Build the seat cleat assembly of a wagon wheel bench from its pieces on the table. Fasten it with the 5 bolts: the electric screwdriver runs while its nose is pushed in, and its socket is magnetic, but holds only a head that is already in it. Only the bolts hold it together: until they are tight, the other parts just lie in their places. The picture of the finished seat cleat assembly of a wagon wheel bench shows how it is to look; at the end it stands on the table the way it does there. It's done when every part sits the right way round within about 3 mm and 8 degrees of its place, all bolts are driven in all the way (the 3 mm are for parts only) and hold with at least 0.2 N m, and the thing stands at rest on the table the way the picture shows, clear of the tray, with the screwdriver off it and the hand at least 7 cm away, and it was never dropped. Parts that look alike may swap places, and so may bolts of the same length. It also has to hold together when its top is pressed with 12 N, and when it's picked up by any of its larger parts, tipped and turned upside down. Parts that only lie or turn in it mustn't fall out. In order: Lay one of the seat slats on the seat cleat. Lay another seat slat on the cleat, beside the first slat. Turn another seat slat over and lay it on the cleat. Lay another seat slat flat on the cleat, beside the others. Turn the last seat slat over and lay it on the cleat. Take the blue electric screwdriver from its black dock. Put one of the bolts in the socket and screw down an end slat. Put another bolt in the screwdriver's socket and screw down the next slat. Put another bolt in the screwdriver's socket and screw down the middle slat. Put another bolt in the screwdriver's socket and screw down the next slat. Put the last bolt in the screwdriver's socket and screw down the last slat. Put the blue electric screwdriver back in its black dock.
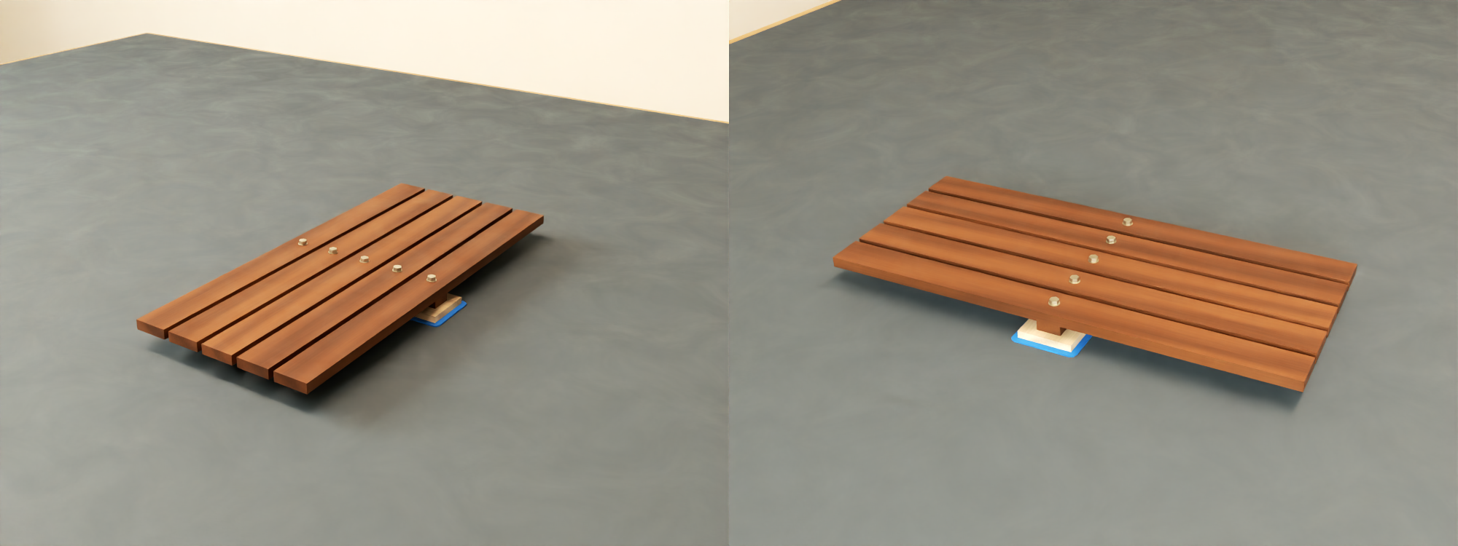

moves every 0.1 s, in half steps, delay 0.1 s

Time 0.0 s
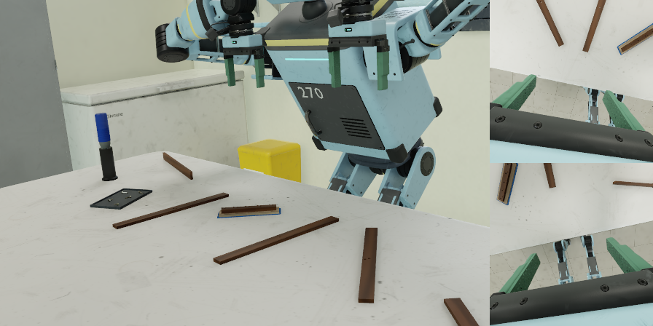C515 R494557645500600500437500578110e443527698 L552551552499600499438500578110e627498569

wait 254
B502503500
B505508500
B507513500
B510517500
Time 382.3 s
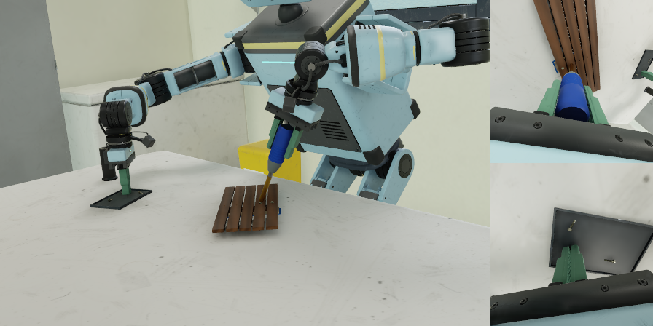C515 R408622639501600499497499400002e422562715 L510586572464591522423458548036e607533556

hold
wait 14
R500498503 L500494500
R502492501 L500488500
R504480498501508498500 L492480507502500504500
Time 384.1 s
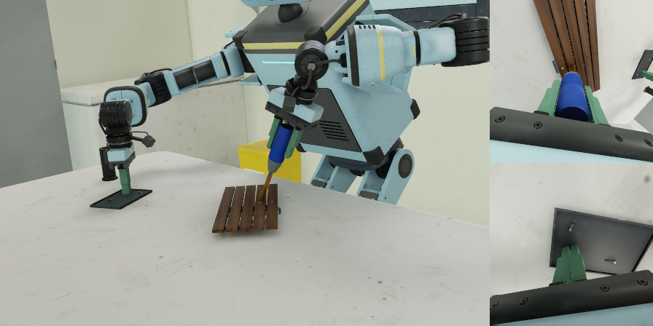C515 R409622639501600500497500400002e422562715 L510585572464591522423458548036e607533557

R507470498500520497500 L483476515503500505500
R512462494498538493500 L468470531505500509500e482484496
R517460491497556490500 L453466547509498515500
R523460490497568488500 L440468560512500520500
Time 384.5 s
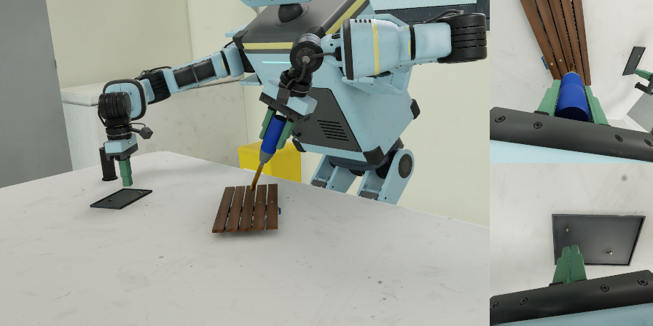C515 R410615638504600498477499403002e422560715 L505580577459588524426452547036e605531556

R527464488498578486500 L431470565514500521500e458486492
R527466485500584484500e498494499 L428472565514500521500
R531466484502588481500 L428474565513500523500
R531462484503590480500 L433482562511500521500
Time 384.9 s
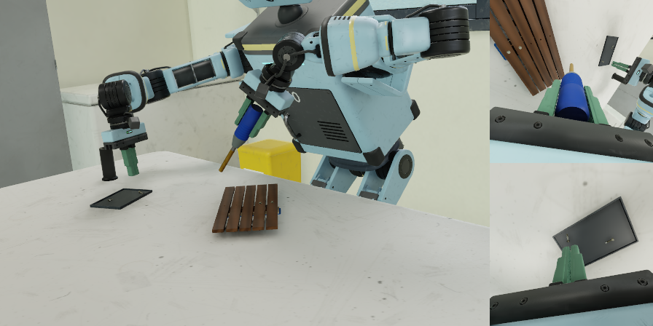C515 R416607635511599493427503432002e421559715 L490574590447578532434438541036e596528554

R534472486507590478500 L438494558512500517500
R534468483510590477500e501496496 L447500547510500513500
R536470483511588476500 L461508533
R539474480511588476500 L476510517502500504500
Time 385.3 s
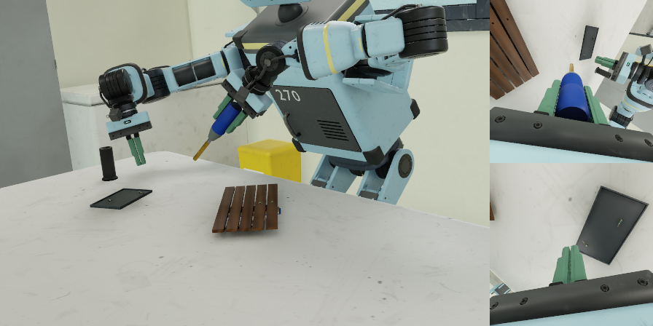C515 R422601632520597488403518484002e422559714 L479573601439570537441429537036e584527553

R542480479515588474500 L485510509
R542484479517588472500e502504494 L492506504
R542490479518586471500
R540496481521584471500
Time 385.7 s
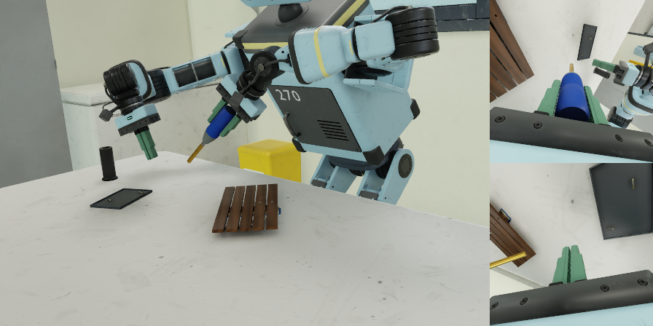C515 R431596627529594483423534554002e422559713 L475575603438569538442427536036e580527553

R540504481523584467500
R540510481523582467500
R538514481525576469500e504516498
R536516483526576467500
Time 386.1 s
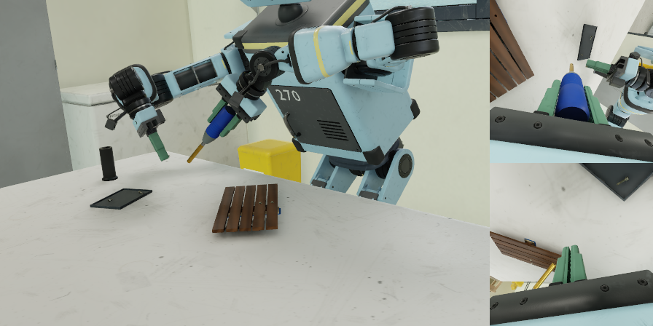C515 R438597623537590478470534589002e423563712 L475575603438569538442427536036e579527553

R536518483530578465500
R534518483529570467500
R530518485526560470500
R520514491520546478500
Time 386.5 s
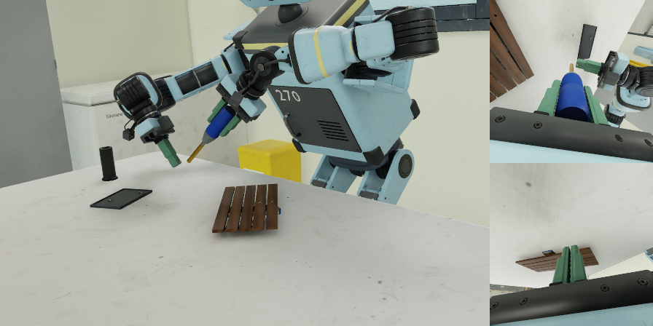C515 R446601620546585474528514595002e425567711 L475575603438569538442427536036e579527553

R514508496512530484500
R507502498506516492500
hold
hold
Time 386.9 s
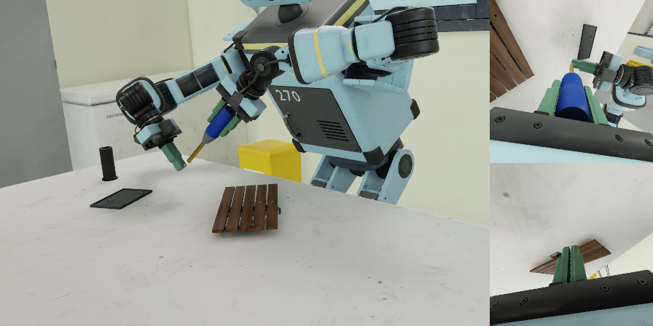C515 R449603619549582471552499586002e426570711 L475575603438569538442427536036e579527553

R500500500
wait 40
L498500503
L492504507
L489506507
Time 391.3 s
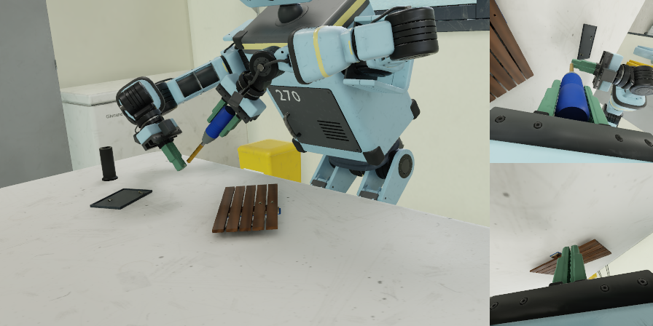C515 R449603619549582471551499586002e426570711 L474575604438569538442427536036e579527553

L491504505
R500498500 L493504502
Re499492502 L495504503
L495504503
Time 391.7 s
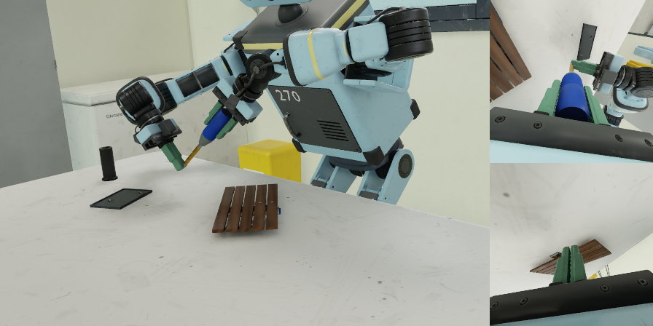C515 R449603619549582471551499586002e426570711 L473577605438569538442427536036e576527553

L496504502
L499504502
hold
L499500502
hold
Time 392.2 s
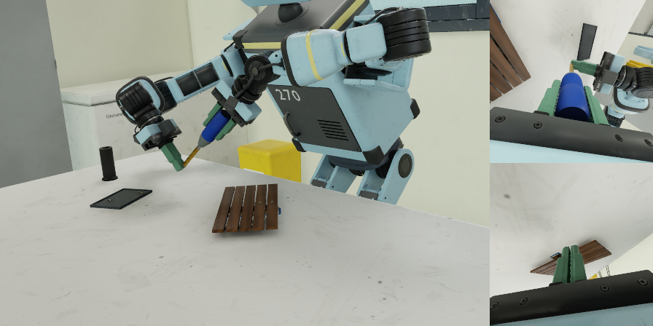C515 R449603619549583472552499586002e425569711 L472577605438569538442427536036e575527553

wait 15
L499502502
L498504503
L493506505
L492508507
L493508505
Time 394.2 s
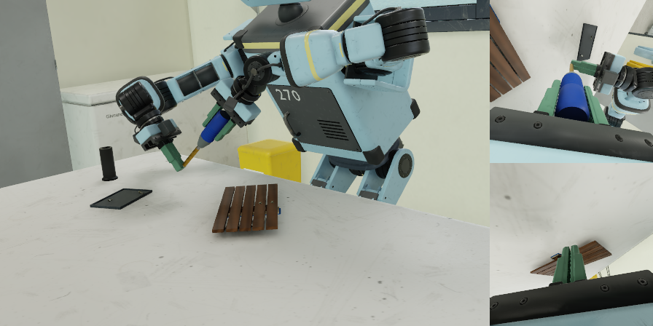C515 R449603619548583472552499586002e425569711 L471578605438569538442427536036e575527553

hold
hold
L498502503
hold
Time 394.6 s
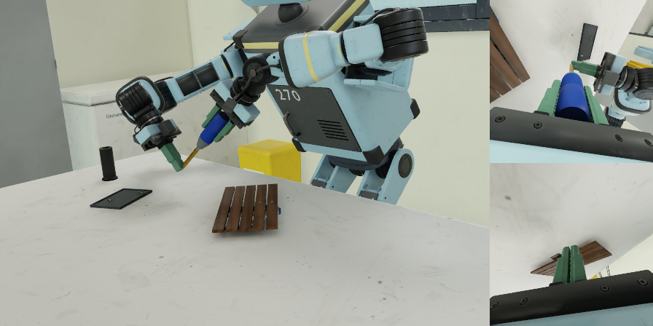C515 R449603619548583472552499586002e425569711 L471579606438569538442427536036e574527553

hold
L499500502
L502498501
L503496500
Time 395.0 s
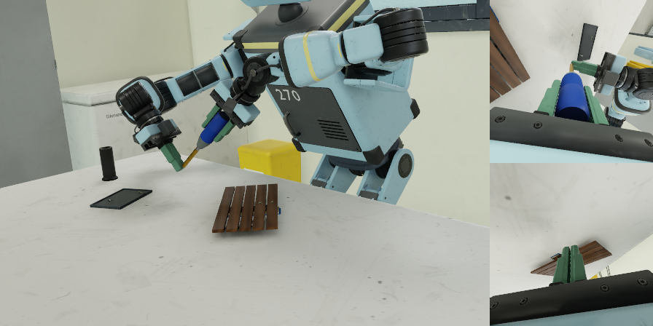C515 R449603619548583472552499586002e425569711 L471579606438569538441427536036e574527553

L503496500
L503496500
L501496498
hold
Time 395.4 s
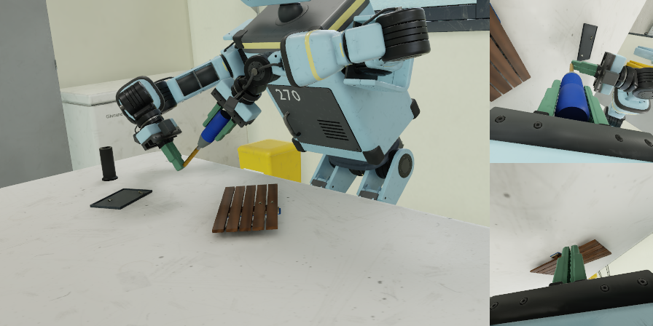C515 R449603619549582471552499586002e425569711 L472578605438569538442427536036e575527553

L500498500
hold
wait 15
R500502500500500500515
R500502500500500500510
